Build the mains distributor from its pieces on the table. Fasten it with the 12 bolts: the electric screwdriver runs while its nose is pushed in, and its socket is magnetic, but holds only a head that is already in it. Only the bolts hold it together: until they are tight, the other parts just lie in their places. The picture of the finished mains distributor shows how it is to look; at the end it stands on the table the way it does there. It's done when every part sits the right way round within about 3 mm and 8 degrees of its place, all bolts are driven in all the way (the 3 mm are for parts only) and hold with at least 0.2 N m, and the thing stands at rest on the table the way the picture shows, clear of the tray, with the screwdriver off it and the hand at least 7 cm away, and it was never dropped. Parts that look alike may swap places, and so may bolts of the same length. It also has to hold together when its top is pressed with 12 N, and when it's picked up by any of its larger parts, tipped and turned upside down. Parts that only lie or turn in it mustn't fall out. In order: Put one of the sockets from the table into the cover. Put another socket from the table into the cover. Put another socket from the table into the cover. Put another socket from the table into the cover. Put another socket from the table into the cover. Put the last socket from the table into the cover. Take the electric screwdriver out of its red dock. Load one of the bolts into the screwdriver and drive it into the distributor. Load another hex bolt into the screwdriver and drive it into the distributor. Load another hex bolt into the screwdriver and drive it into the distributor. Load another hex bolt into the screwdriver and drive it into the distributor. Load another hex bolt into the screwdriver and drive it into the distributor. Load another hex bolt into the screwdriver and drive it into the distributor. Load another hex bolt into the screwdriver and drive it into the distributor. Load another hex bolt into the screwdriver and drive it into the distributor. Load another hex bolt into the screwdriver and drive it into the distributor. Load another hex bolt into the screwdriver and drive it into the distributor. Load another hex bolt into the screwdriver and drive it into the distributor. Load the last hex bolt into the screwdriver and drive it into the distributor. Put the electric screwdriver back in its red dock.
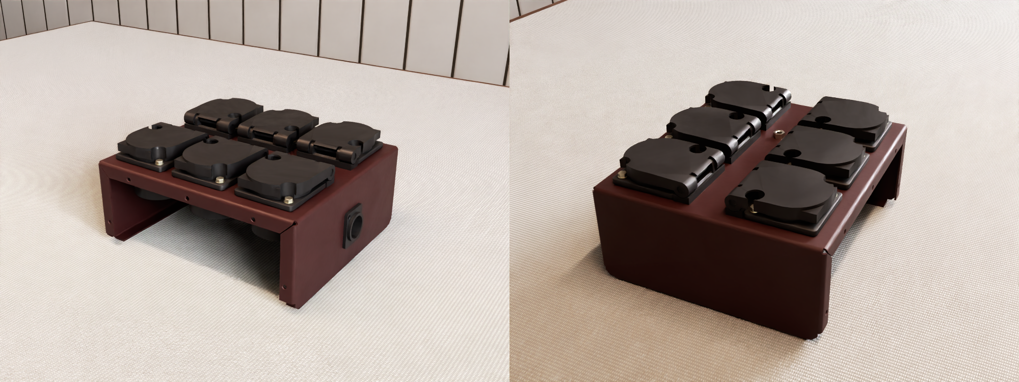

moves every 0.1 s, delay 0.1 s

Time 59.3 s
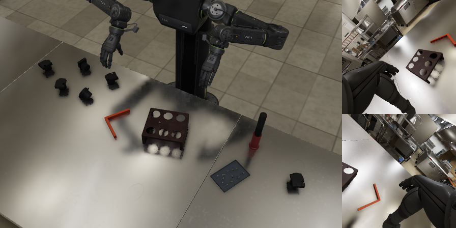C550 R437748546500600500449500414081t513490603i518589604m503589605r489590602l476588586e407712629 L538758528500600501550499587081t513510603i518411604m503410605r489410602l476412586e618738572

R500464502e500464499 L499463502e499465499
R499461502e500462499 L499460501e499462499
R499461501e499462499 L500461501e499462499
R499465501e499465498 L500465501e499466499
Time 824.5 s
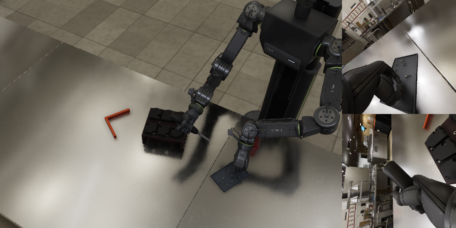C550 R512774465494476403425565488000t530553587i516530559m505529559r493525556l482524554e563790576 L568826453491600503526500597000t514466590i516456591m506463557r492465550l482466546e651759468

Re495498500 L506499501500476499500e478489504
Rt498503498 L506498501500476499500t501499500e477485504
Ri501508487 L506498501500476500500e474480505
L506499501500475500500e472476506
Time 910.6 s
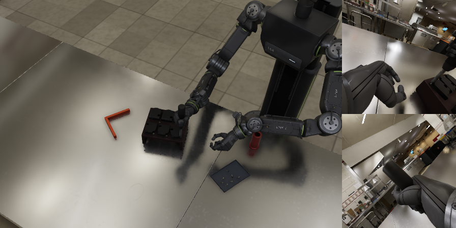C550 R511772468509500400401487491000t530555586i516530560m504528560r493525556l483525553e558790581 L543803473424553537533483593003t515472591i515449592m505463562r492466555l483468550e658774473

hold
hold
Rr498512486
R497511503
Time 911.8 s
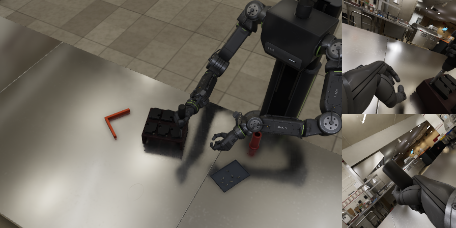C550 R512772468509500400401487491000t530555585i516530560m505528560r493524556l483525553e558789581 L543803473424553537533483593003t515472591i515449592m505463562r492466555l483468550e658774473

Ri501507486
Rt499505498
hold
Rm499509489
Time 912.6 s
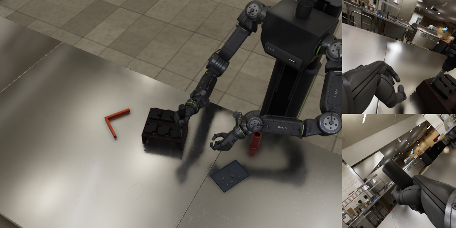C550 R512772468509501400401487491000t531555586i517530560m505528560r493524556l483525553e557789581 L543803473424553537534483593003t515472591i515449592m505463562r492466555l483468550e658774473

Rl499510484
hold
hold
hold
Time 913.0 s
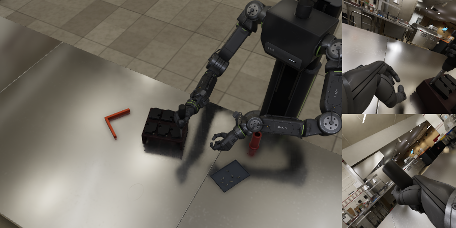C550 R512772468509501400401487491000t531555586i517530560m505528560r493524556l483525554e557789581 L543803473424553537534483593003t515472591i515449592m505463562r492466555l483468550e658774473

hold
hold
hold
hold
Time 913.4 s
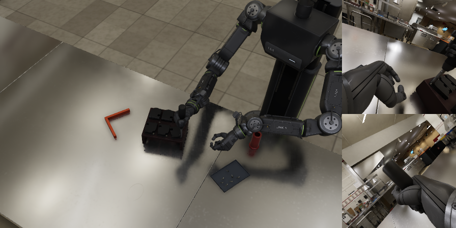C550 R512772468509501400401487491000t531555586i517530560m505528560r493524556l483525554e557789581 L543803473424553537534483593003t515472591i515449592m505463562r492466555l483468550e658774473

hold
hold
hold
hold
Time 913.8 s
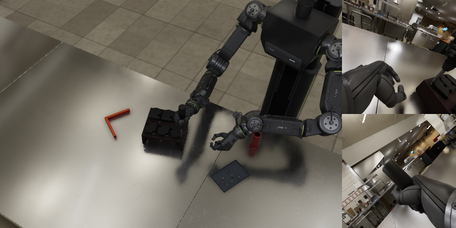C550 R512772468509501400401487491000t531555586i517530560m505528560r493524556l483525554e557789581 L543803473424553537534483593003t515472591i515449592m505463562r492466555l483468550e658774473

hold
Rr498513488
hold
hold
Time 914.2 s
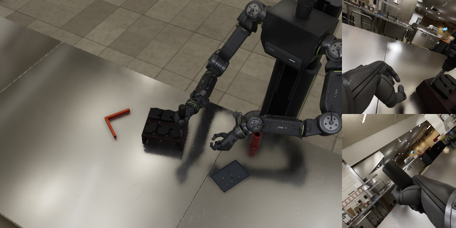C550 R512772468509501400401487491000t531555586i517530560m505528560r493525556l483525554e557789581 L543803473424553537534483593003t515472591i515449592m505463562r492466555l483468550e658774473

hold
hold
hold
hold
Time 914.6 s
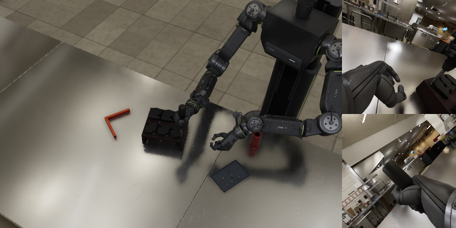C550 R512772468509501400401487491000t531555586i517530560m505528560r493525557l483525554e557789581 L543803473424553537534483593003t515472591i515449592m505463562r492466555l483468550e658774473

hold
hold
Ri500507486
Rl498510484
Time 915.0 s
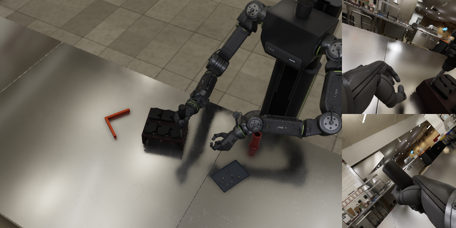C550 R512772468509501400401487491000t531555586i517530560m505528560r493525557l483525554e557789581 L543803473424553537534483593003t515472591i515449592m505463562r492466555l483468550e658774473

hold
hold
Rr499512487
hold
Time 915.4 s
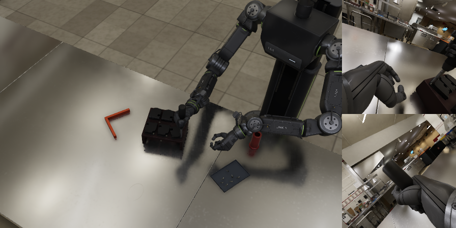C550 R512772468509501400401487491000t531555586i516530560m504528560r493525557l483525554e557789581 L543803473424553537533483593003t515472591i515449592m505463562r492466555l483468550e658774473

hold
Rr498512487
hold
hold
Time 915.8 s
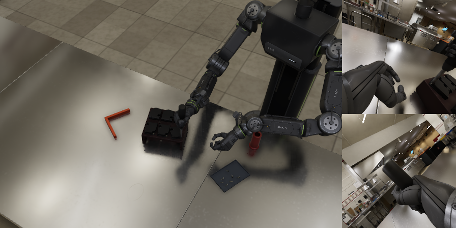C550 R512772468509501400401487491000t531555586i516530560m504528560r493525556l483525554e557789581 L543803473424553537534483593003t515472591i515449592m505463562r492466555l483468550e658774473

Rt497506496
hold
Rl499510484
hold
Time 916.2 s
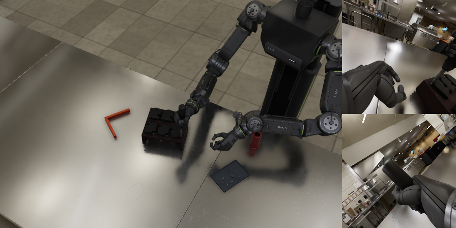C550 R512772468509501400401487491000t530555585i516530560m504528560r493525556l483525554e557789581 L543803473424553537534483593003t515472591i515449592m505463562r492466555l483468550e658774473

hold
Rt498505497i501507485
hold
hold
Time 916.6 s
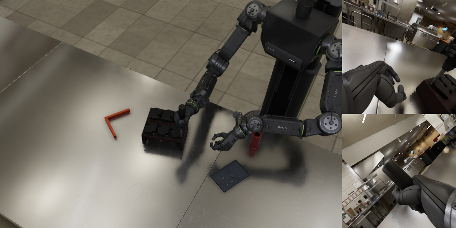C550 R512772468509501400401487491000t530555585i516530560m504528560r493525556l483525554e557789581 L543803473424553537534483593003t515472591i515449592m505463562r492466555l483468550e658774473

hold
Rm500509489
hold
hold
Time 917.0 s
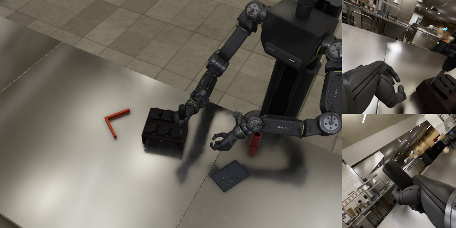C550 R512772468509501400401487491000t530555585i516530560m505528560r493525556l483525554e557789581 L543803473424553537534483593003t515472591i515449592m505463562r492466555l483468550e658774473

hold
Rt499505497
hold
hold
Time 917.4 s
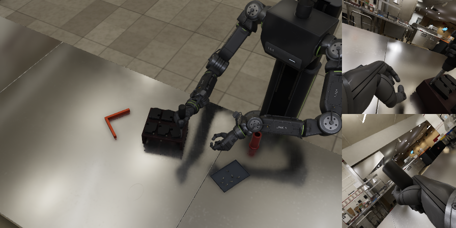C550 R512772468509501400401487491000t530555585i516530560m505528560r493525556l483525554e557789581 L543803473424553537534483593003t515472591i515449592m505463562r492466555l483468550e658774473

Ri501507486l498510485
Rr498512487
hold
hold
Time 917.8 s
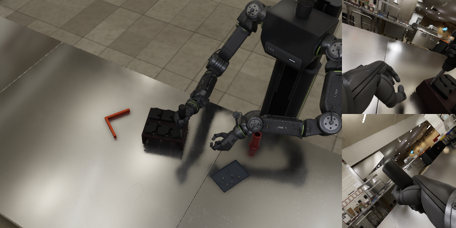C550 R512772468509501400401487491000t531555585i517530560m505528560r493525556l483525554e557789581 L543803473424553537534483593003t515472591i515449592m505463562r492466555l483468550e658774473

hold
hold
hold
hold
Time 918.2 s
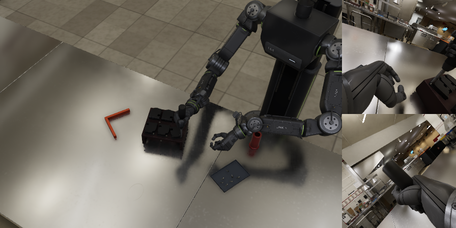C550 R512772468509501400401487491000t531555585i517530560m505528560r493525556l483525554e557789581 L543803473424553537534483593003t515472591i515449592m505463562r492466555l483468550e658774473

hold
Rl498510484
Rm499509489
hold
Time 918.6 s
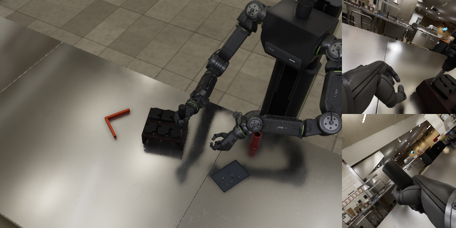C550 R512772468509501400401487491000t531555585i517530560m505528560r493525556l483525554e557789581 L543803473424553537534483593003t515472591i515449592m505463562r492466555l483468550e658774473

Rr497512486
hold
hold
Rl499510484
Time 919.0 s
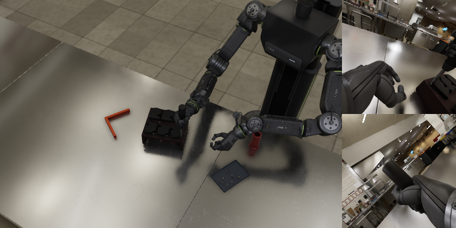C550 R512772468509501400401487491000t531555585i517530560m505528560r492524556l483525554e557789581 L543803473424553537533483593003t515472591i515449592m505463562r492466555l483468550e658774473

Rr498512487
hold
hold
hold
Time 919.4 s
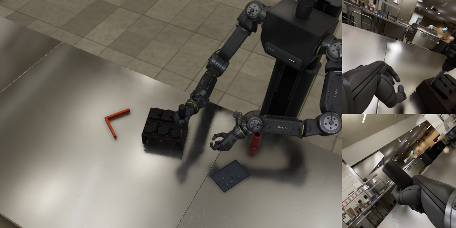C550 R512772468509501400401487491000t531555585i517530560m505528560r492524556l483525554e557789581 L543803473424553537534483593003t515472591i515449592m505463562r492466555l483468550e658774473

hold
hold
Ri500507486r499512487
hold
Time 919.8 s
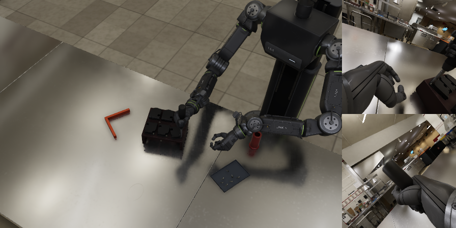C550 R512772468509501400401487491000t531555585i517530560m505528560r492524556l483525554e557789581 L543803473424553537534483593003t515472591i515449592m505463562r492466555l483468550e658774473

hold
hold
hold
hold
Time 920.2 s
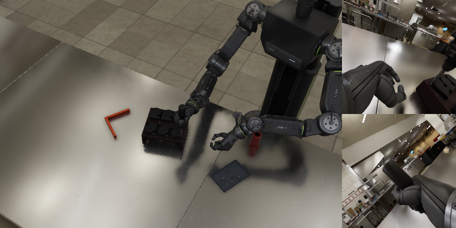C550 R512772468509501400401487491000t531555585i516530560m505528560r493525556l483525554e557789581 L543803473424553537534483593003t515472591i515449592m505463562r492466555l483468550e658774473

hold
Rl498510484
hold
Rt498506497r498512487
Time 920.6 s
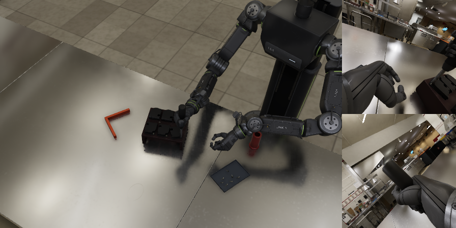C550 R512772468509501400401487491000t531555585i516530560m505528560r493525556l483525554e557789581 L543803473424553537533483593003t515472591i515449592m505463562r492466555l483468550e658774473

hold
hold
R496510503
hold
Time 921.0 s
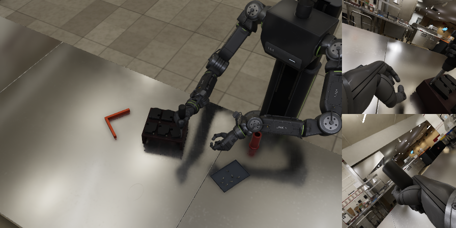C550 R512772468509501400401487491000t531555586i516530560m505528560r493525556l483525554e557789581 L543803473424553537534483593003t515472591i515449592m505463562r492466555l483468550e658774473

R497508503
R497506504t497506496i501507486
R497504503
R497503503
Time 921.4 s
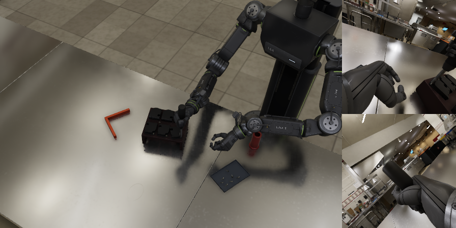C550 R512772468509500400401487491000t530555586i516530560m504528560r493525556l483525554e557789582 L543804473424553537533483593003t515472591i515449592m505463562r492466555l483468550e658774473

R498501503
R499500504t498505497
R499499503
R499498503
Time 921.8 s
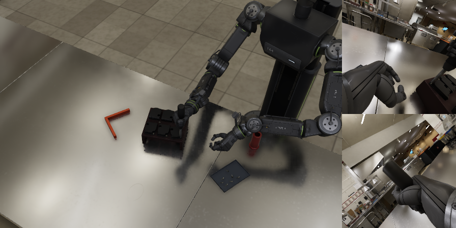C550 R511771469509499400401488491000t530555586i516530560m504528560r492525556l482525554e558790582 L542804473424553537534483593003t515472591i515449592m505463562r492466555l483468550e659774473

R499498502
R499498502
hold
R500498502
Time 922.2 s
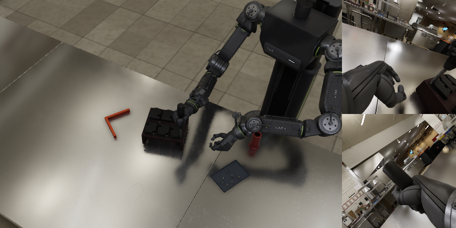C550 R511770469509497400401488492000t530555586i516530560m504528560r492525556l482525553e558790581 L542804473424553537533483593003t515472591i515449592m505463562r492466555l483468550e659774473

hold
Rm500509489
hold
hold
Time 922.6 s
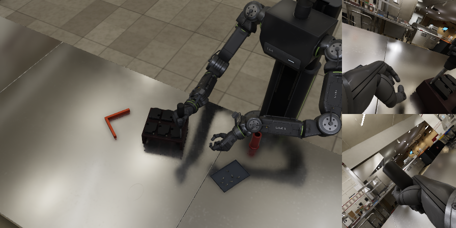C550 R511770469509497400401488492000t530555586i516530560m504528560r492525556l482525553e559790581 L542804473424553537533483593003t515472591i515449592m505463562r492466555l483468550e659774473

R501499501i502507486
hold
hold
Rt499505497
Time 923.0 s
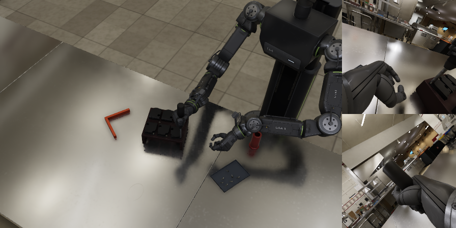C550 R511770469509497400401488492000t530555586i517530560m504528560r492525556l482525553e559790581 L542804473424553537533483593003t515472591i515449592m505463562r492466555l483468550e659774473

Rm501509489
hold
hold
hold
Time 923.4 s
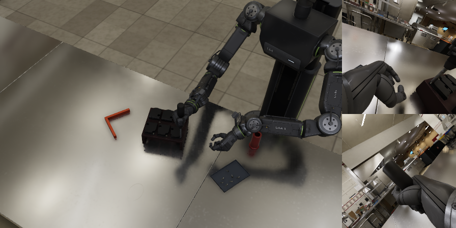C550 R511770469509497400401488492000t530555586i517530560m505528560r492525556l482525553e559790581 L542804473424553537533483593003t515472591i515449592m505463562r492466555l483468550e659774473

hold
Rm500509489
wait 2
Rr499513488
Rm499509489
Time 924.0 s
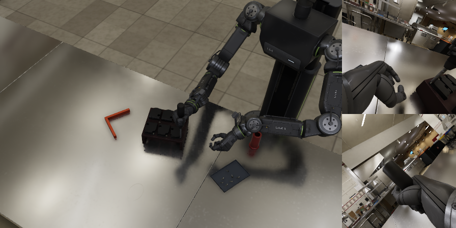C550 R511770469509497400401488492000t531555586i517530560m505528560r492525556l482525553e559790581 L542804473424553537533483593003t515472591i515449592m505463562r492466555l483468550e659774473

Rl500510483
hold
hold
hold
Rr499512487
Ri501507486l499510484
Rt498506496
Rm500509489
Rr498512487
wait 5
Rt498505497
hold
Rl498510484
hold
hold
hold
Rm501509489r499512486l499510484
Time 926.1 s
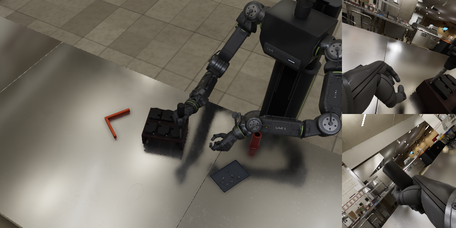C550 R511770469509497400401488492000t530555585i516530560m505528560r493525556l482525553e559790581 L542804473424553537533483593003t515472591i515449592m505463562r492466555l483468550e659774473

hold
hold
Rm500509489
hold
hold
hold
hold
hold
Rl499510484
Rm499509489
hold
hold
Rl500510483
hold
hold
Rm500509489
hold
hold
Ri501508487r498512487l499510484
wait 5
Rr499512487
hold
hold
Rt498506497i502507486
hold
Rl499510484
hold
hold
Rm501509488
hold
hold
Rt498506496
hold
Rm500509489
Rt498506496
Rl498510484
hold
Rm499509489l499510484
hold
hold
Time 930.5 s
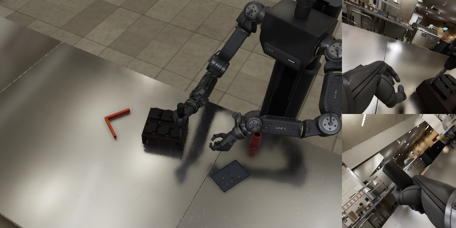C550 R511770469509497400401487492000t530555586i517530560m504528560r493525556l482525553e559790581 L542804473424553537533483593003t515472591i515449592m505463562r492466555l483468550e659774473

hold
Ri501507486
hold
hold
hold
hold
hold
hold
hold
Rm500509488
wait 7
Rm501509489
hold
hold
hold
hold
Rm500509489
hold
Rt499506496
Rm499509489
hold
Rl500510484
hold
hold
Rl499510484
Rt498505497
hold
hold
hold
R500498501
Rm500509488
R500497502
R501497502499500500500
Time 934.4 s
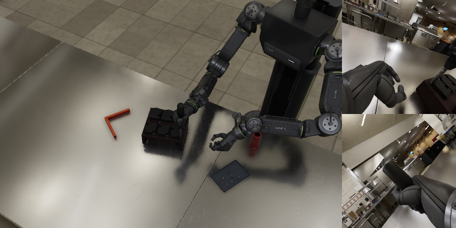C550 R510770469509497400401488492000t530555585i516530560m504528560r493525556l482525553e559790581 L542804473424553537533483593003t515472591i515449592m505463562r492466555l483468550e659774473

R501497502
R501497502499500501500
R500498502499500501500
R499498502
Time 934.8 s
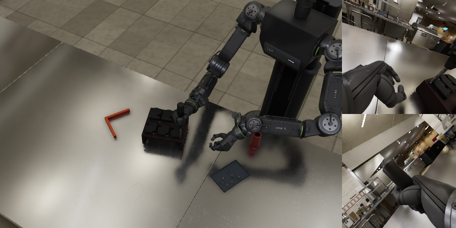C550 R511770469509495401401487492000t530555585i516530560m504528560r493525556l482525553e559791581 L542804473424553537533483593003t515472591i515449592m505463562r492466555l483468550e659774473

R499498502499500500500
R500498502m501509489
R501498502499500501500
R501498502499500501500
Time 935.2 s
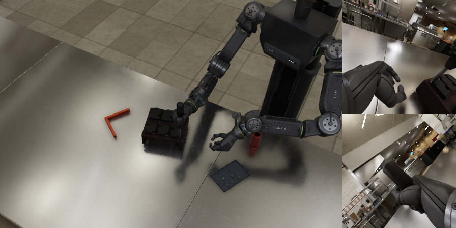C550 R510769469509494401401487492000t530555585i516530560m505528560r493525556l482525553e560791581 L542804473424553537533483593003t515472591i515449592m505463562r492466555l483468550e659774473

hold
hold
hold
Rm500509489
hold
